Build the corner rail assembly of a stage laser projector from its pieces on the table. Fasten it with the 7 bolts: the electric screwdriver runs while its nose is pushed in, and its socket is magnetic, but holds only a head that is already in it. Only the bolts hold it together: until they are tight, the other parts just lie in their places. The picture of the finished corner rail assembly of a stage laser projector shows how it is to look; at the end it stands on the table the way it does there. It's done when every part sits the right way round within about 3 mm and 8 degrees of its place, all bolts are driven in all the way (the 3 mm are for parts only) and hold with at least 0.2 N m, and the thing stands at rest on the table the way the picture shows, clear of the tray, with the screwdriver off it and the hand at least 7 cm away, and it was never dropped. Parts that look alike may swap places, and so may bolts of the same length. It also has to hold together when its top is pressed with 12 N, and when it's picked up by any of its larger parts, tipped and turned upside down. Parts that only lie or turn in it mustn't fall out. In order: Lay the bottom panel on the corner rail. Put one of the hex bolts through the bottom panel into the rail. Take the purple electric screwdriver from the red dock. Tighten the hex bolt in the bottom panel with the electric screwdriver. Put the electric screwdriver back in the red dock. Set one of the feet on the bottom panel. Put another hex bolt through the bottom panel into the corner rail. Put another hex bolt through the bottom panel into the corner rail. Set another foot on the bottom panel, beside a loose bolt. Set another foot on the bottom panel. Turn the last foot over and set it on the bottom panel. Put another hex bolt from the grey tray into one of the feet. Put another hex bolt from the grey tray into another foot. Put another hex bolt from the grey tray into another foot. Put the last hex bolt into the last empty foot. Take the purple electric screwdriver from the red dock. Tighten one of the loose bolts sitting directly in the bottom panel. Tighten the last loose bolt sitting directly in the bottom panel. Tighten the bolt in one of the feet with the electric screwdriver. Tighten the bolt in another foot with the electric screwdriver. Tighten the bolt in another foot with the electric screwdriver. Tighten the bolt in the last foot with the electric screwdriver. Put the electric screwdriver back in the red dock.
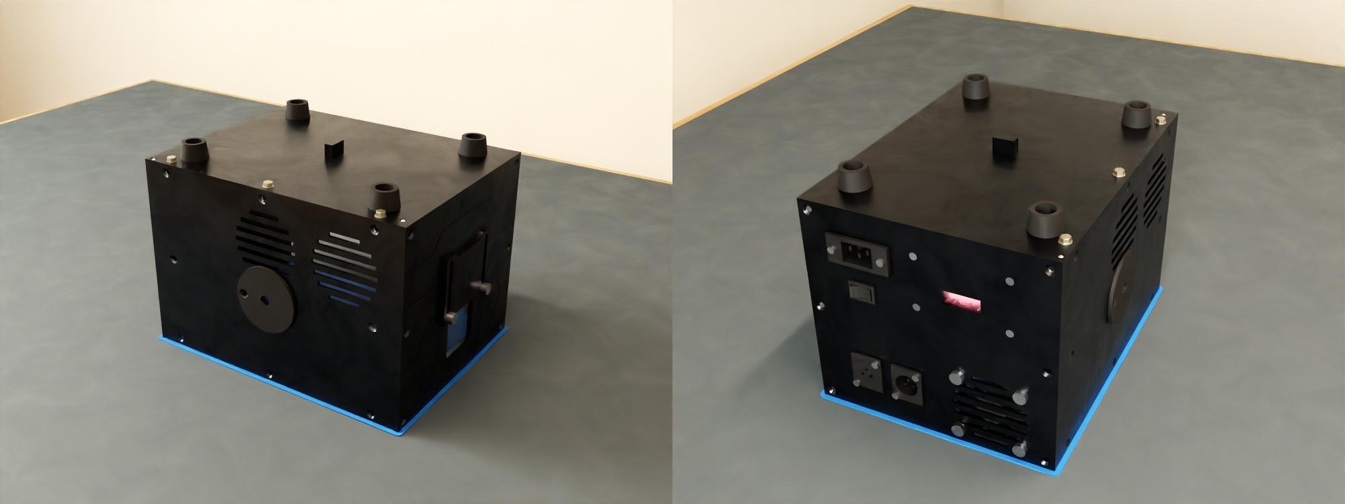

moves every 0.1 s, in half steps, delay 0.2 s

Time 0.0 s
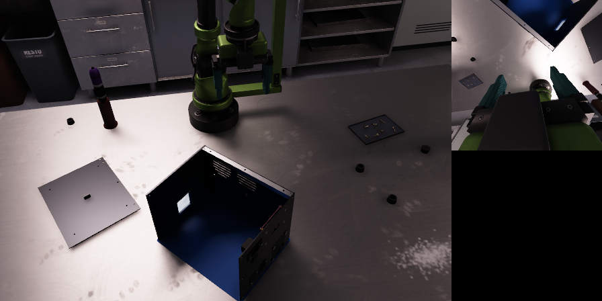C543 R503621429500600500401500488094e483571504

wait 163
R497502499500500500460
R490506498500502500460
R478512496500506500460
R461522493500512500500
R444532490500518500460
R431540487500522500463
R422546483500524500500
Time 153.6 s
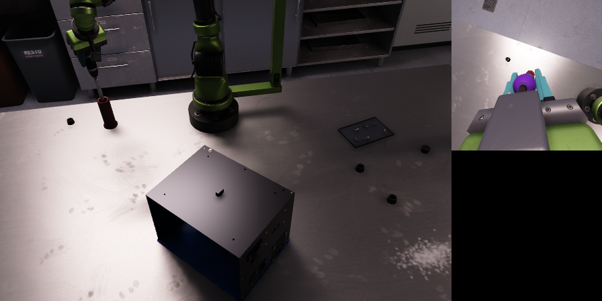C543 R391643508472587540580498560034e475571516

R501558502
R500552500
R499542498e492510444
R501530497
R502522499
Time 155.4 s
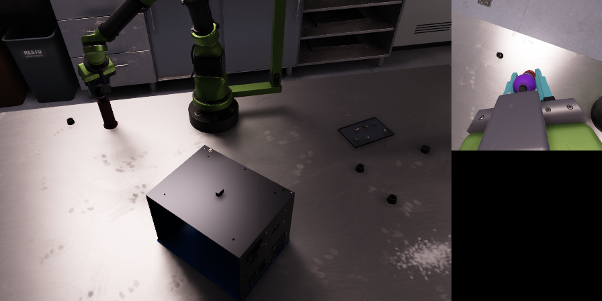C543 R391667508472587540580498560034e472574493

hold
hold
hold
R502496499
R504490496
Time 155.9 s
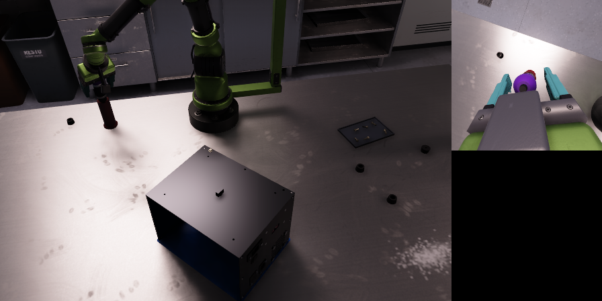C543 R391667508472587540580498560070e472574493

R510474488
R513460482
R517448476
R520442472
R516452479
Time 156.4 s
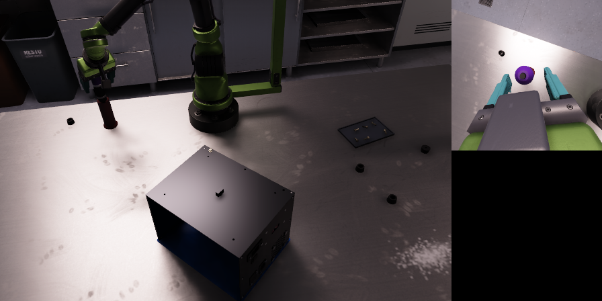C543 R394660505472587540580498560070e474572500

R512468487
R506484495
hold
hold
hold
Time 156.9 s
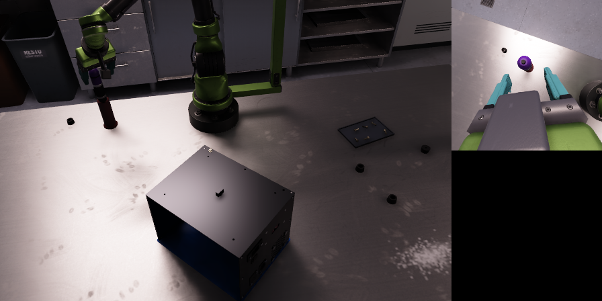C543 R397651501472587540580498560070e474572517

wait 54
R500498500500500500474
R486482503
R465460506
R446446509
R431438510501500502500
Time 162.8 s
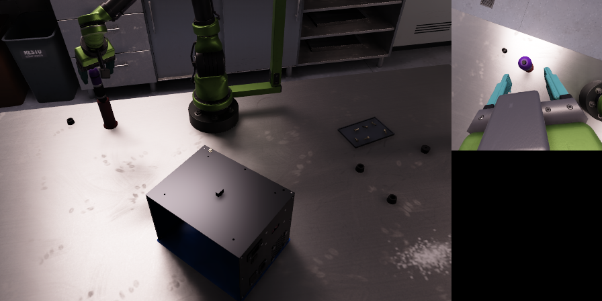C543 R396649501472587540580498560070e474571516

R422444510
R419460512499500503500
R420490515
R422520519
R438550515
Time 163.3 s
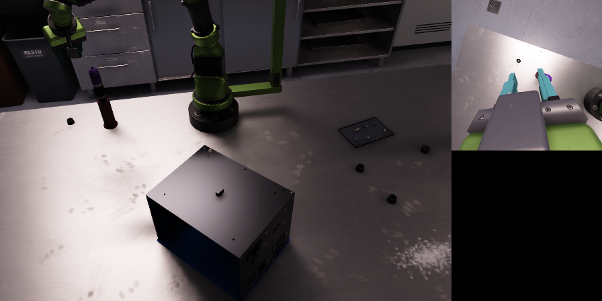C543 R377635503471587540580499560044e470575490

R460572509
R477586503499498503500
R485592501
R489596501
R493598499
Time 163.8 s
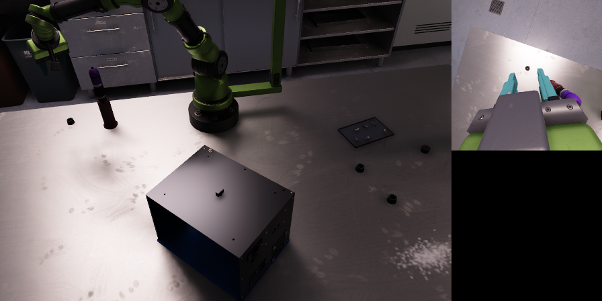C543 R362649507471587540580499560044e455583479

R493596499
R491596500
R492596502
R492594502
R496574500
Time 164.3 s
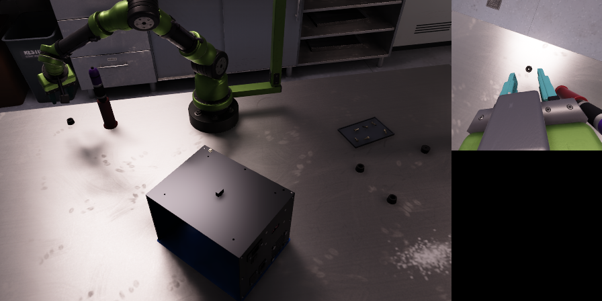C543 R359676507470587540580500560044e445591473

R498550501
R500526500
hold
hold
hold
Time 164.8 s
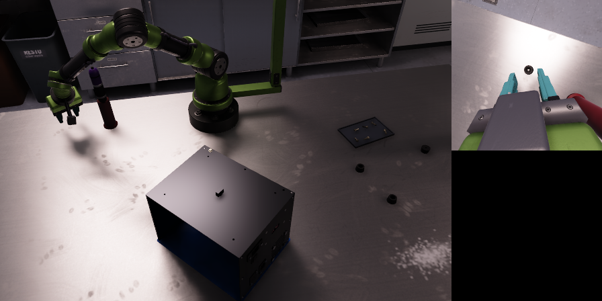C543 R358694508470587540580500560044e438599469

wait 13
R501502502
R499504503
R498510505
R498518505
R499524507
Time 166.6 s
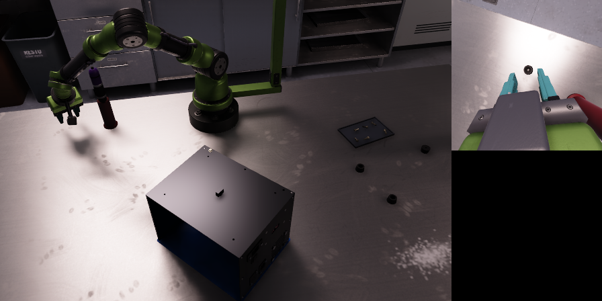C543 R358694508470587540580500560044e438600470

R499522507
R498516505
R499512503
R501508502
R500506500
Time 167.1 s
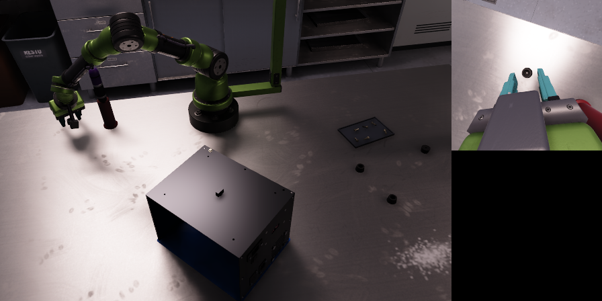C543 R358699510470587540580500560044e435602470

R500504500
hold
hold
R500500500500500500460
R500500500500500500460
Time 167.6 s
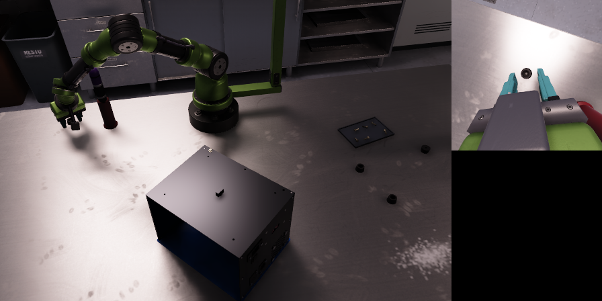C543 R358701510470587540580500560044e434603470

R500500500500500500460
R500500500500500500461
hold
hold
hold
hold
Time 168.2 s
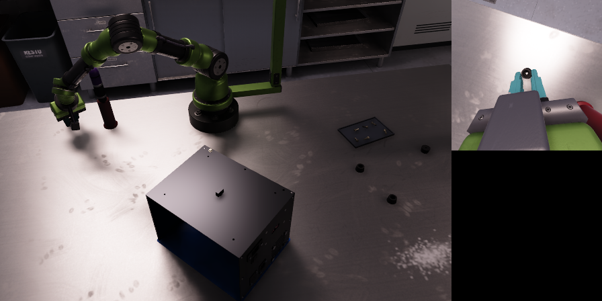C543 R358701510470587540580500560020e434603470

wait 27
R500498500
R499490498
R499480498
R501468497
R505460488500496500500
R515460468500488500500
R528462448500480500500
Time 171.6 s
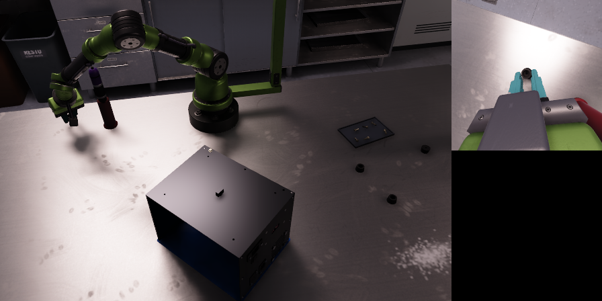C543 R358695509470587539580500561021e436601470

R539464431500474500500
R546466417502468499500
R547466411502466499500
R549468411500468500500
R550468412500468500500e564466517
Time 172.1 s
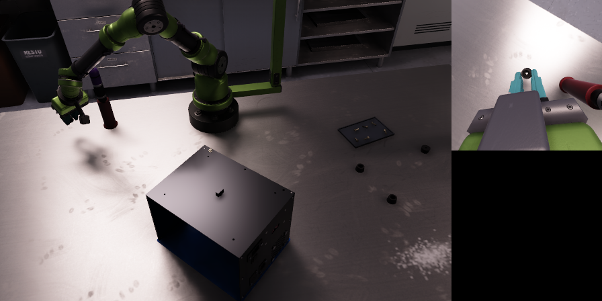C543 R368685491461587532563500578020e451591469

R550466412500466500500
R551464414500466500500
R549464415500466500500
R547464411499466498500
R551464410499468498500
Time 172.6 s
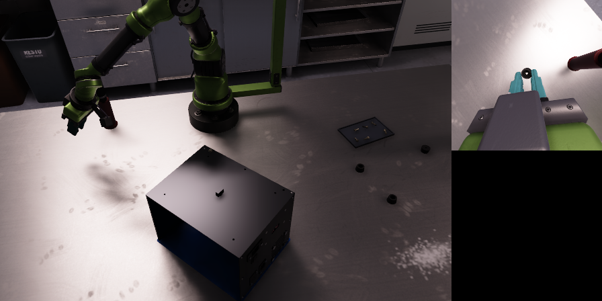C543 R382675467453586518535500594020e469582473

R555464414500466500500
R560466419500466500500
R564468421500466500500
R567470424500466500500
R571472427500466500500
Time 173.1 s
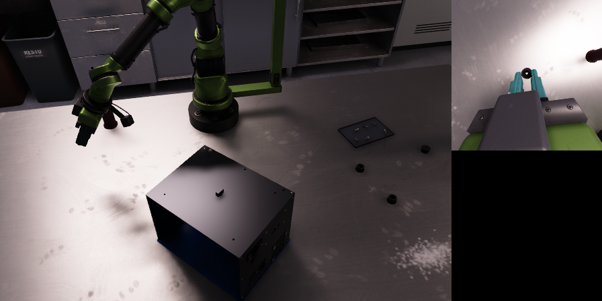C543 R397665444450586502504500600020e479577482

R572474426500466500500
R573474428500466500500
R576474428499466498500
R579474429499464498500
R582474432500464500500
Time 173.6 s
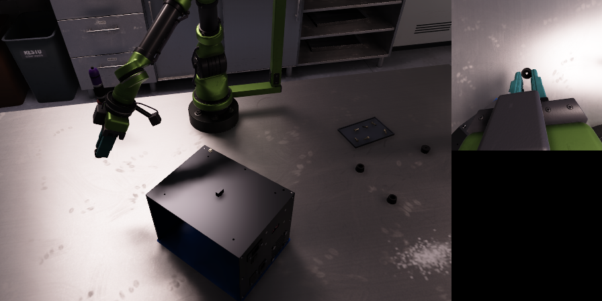C543 R417658424452586486471500596020e484574489

R583474434500466500500
R584476436500466500500
R584476436500464500500
R584476436500466500500
R582476437500466500500
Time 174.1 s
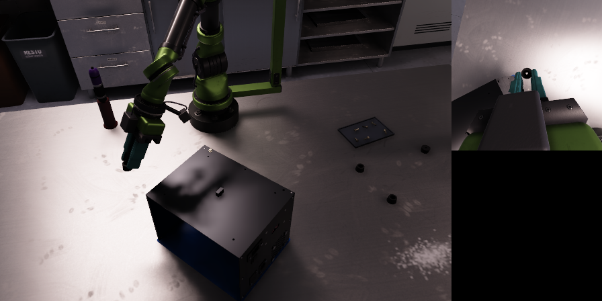C543 R440651405459586471441500581020e486574491

R572482444499470498500
R551496459499478498500
R530510474500486500500
R512516487
R503514496
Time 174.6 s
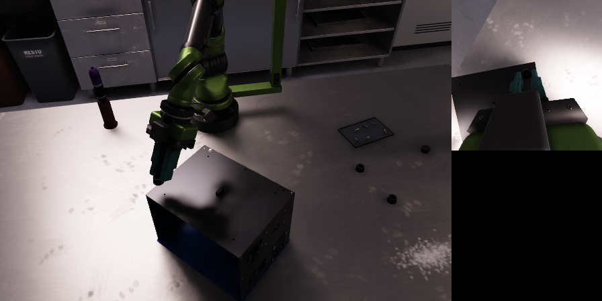C543 R458647391469587461422500563020e489575487

R500508500
hold
hold
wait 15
R501504502
R501510502
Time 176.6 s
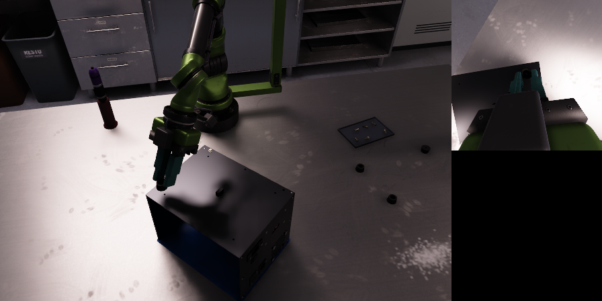C543 R459649390469587461422500562020e490576485

R500516500
R499520498
R499520498
R500518500
R500512500
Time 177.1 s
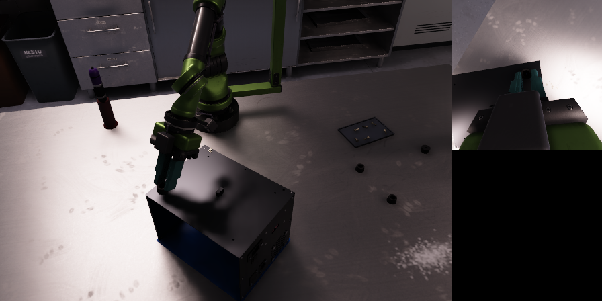C543 R459653390469587461422500562020e490576485

R500506500
R500504500
hold
hold
hold
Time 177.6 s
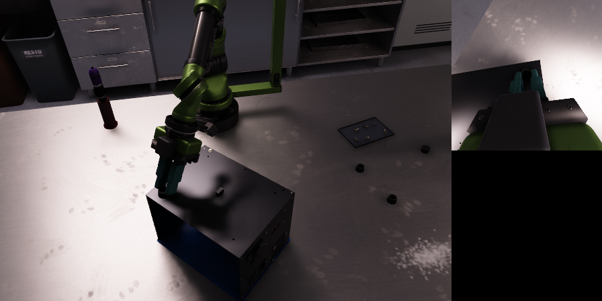C543 R459656390469587461422500562020e491577483

hold
hold
hold
R500500500500500500515
R500500500500500500512
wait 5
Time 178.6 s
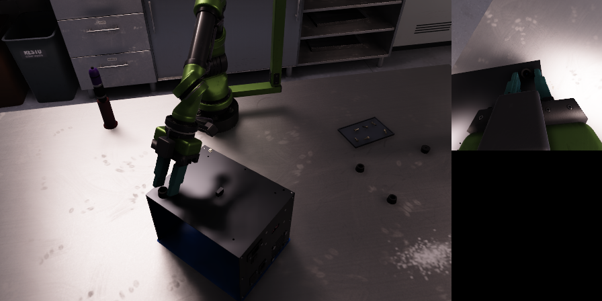C543 R459656390469587461422500562032e491577483

R500498500
R500492500
R500482500
R500474500
R500472500
R500476500
R499482498
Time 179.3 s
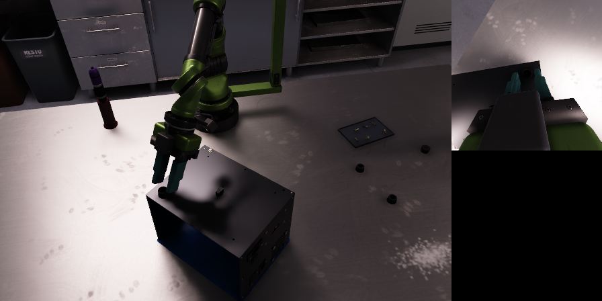C543 R459652390469587461422500562032e490576485

hold
hold
hold
hold
hold
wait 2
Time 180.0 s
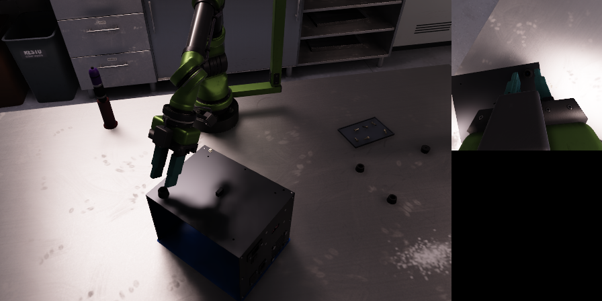C543 R459648390469587461422500562032e489576486

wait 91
R504500503500498500482
R512498510
R523496520502496499500
R539494534504492496500
R557492547506488495500
R566488556507488496500
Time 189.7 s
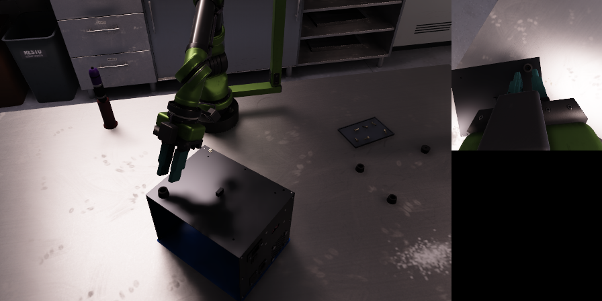C543 R462648393471587461420500560016e489575488

R573488562509486496500
R578488566509484496500
R581488569509486496500
R583488568509486496500
R582488566511484495500
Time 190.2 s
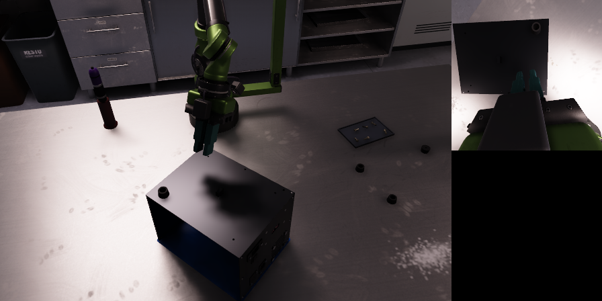C543 R482644409480591463413500548014e483571503

R583490564511484495500
R581494560509486496500
R582504557509486496500
R585514554511484495500
R588524546510484497500
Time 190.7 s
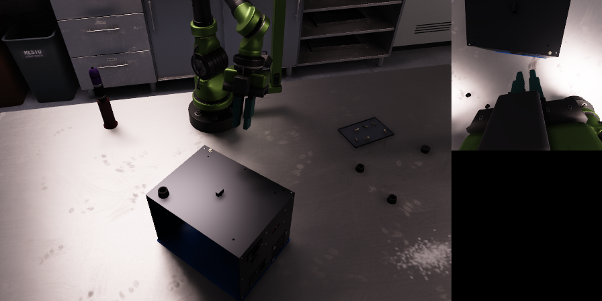C543 R504642427488594468407500536014e477571512

R588534541510486497500
R586542538510486497500
R583548537510486497500
R583550532510484497500
R584552530510484497500
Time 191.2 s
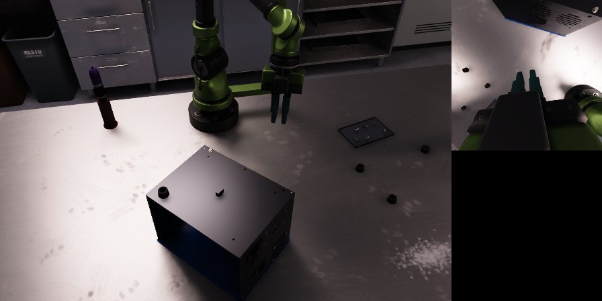C543 R528651439494597476402500522014e482571509

R584550530508486498500
R586548529508486498500
R586550529510484497500
R586550529510486497500
R586550529508486498500
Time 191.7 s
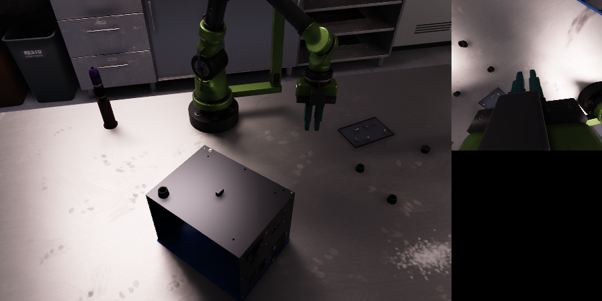C543 R551665447498599484400499508014e496573501

R584552530508484498500
R582552530508484498500
R582552530509486500500
R582552530509486500500e561546465
R582550530509486500500
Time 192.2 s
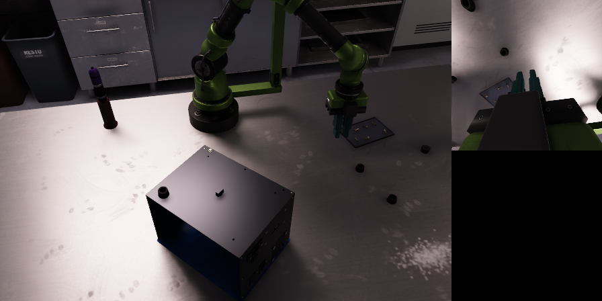C543 R575679455500600492400500494014e514581493

R580550530508486498500
R567548527506488499500
R538540514e530536480
R514528502502498499500
R503512496
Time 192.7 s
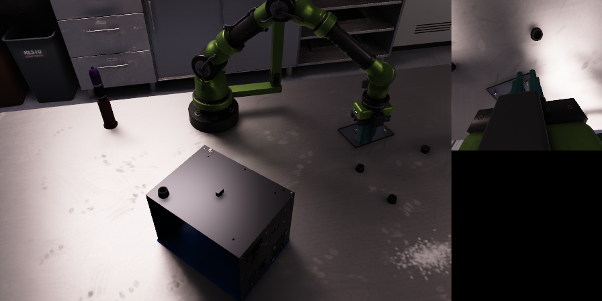C543 R595693463499600500402499482014e531595486

hold
hold
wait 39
R499502503
R499502507
R497504513
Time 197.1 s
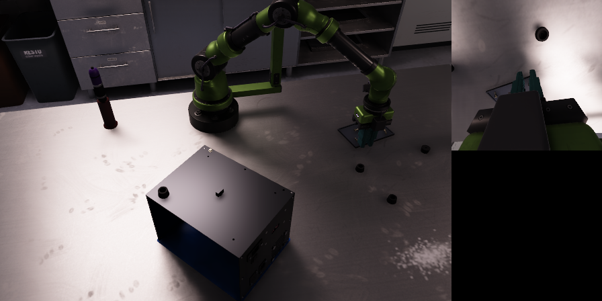C543 R595695463500600500402500482014e532597483

R497508517
R496512522
R495514525500502500500
R495514521e499500498
R496514515
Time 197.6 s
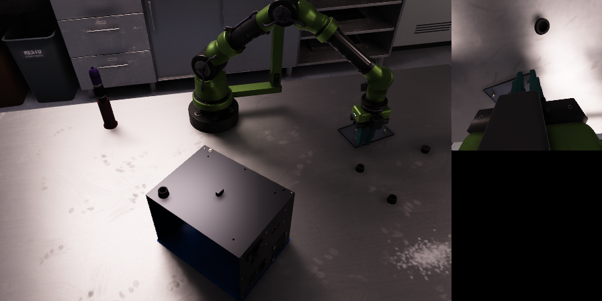C543 R595697467500600500402500482014e532597485

R497512508e500504491
R500510504
R500508500
hold
R500502500
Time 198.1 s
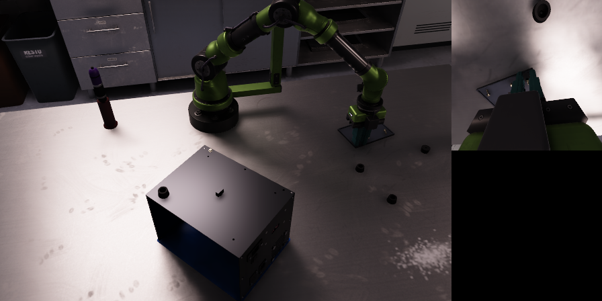C543 R594701471500600500401500483014e532597484

R500500500500500500486
hold
hold
hold
hold
hold
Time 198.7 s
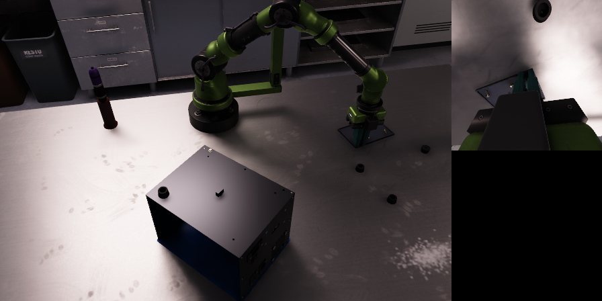C543 R594701471500600500401500483008e533597484

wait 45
R502496499
R502488499
R499476498
R496464493497500499500
R488452477496502500500
R478442460493506499500
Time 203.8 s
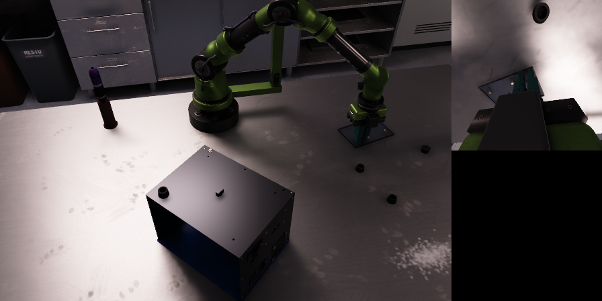C543 R594697470500600500401500483008e532596484

R469434451490506498500
R461430448488506499500
R456430444488506499500
R455430442488508499500
R456430439489508501500
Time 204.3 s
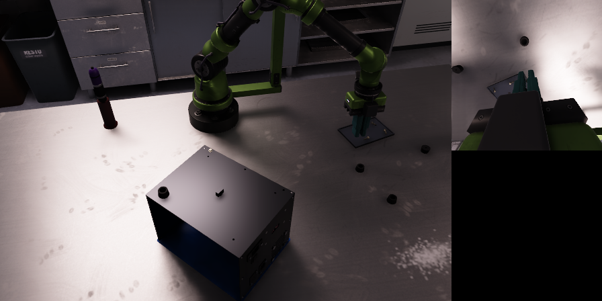C543 R586680458502600491401501488008e522587487

R461428439489506501500
R461428439487506500500
R459428440487508500500
R455432437485508501500
R455440437482510500500
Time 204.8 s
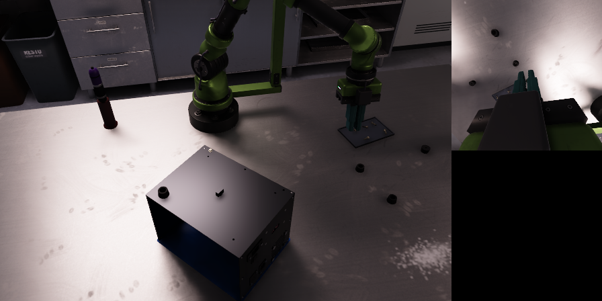C543 R574660442501598480400500494008e510580490

R449450434478512500500
R444458432473512500500
R439466428467514501500
R436472425463518503500
R428480424458520505500
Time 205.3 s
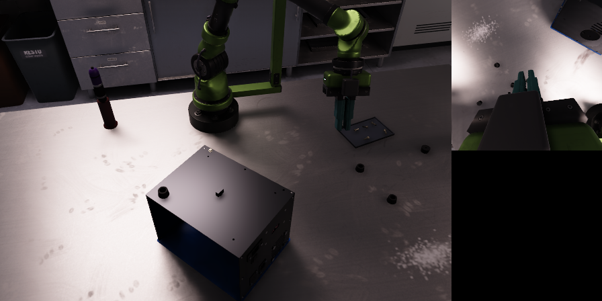C543 R560646424498592460400500505008e502576493

R422486425454520507500
R420492426453520510500
R421496428452522511500
R421498428451522513500
R422498429452522515500
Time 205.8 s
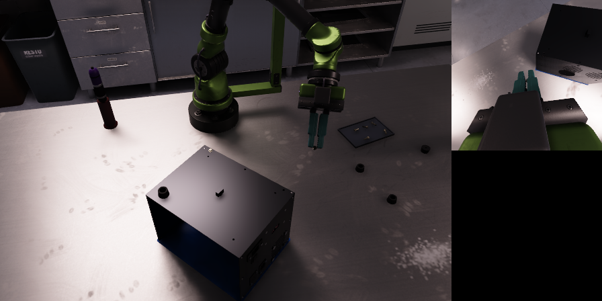C543 R539641403482568429403500524008e499575496

R437504445462518513500
R457512463473512509500
R478516482486506507500
R492518493
hold
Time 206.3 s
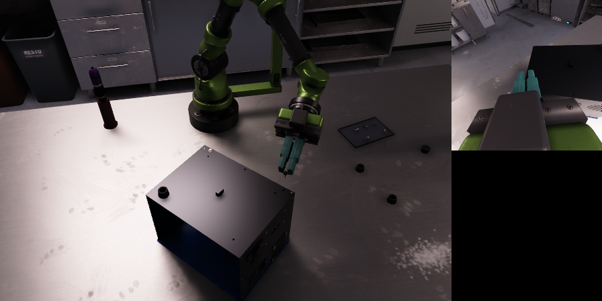C543 R523643388464537414408500539008e506578491

hold
hold
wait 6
R500502500
hold
hold
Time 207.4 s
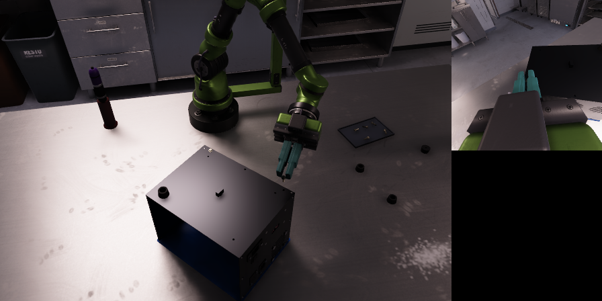C543 R522645388463536414408500539008e507579489

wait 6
R501504502
R501514502497500499500
R504520503
R501518502
R500516500
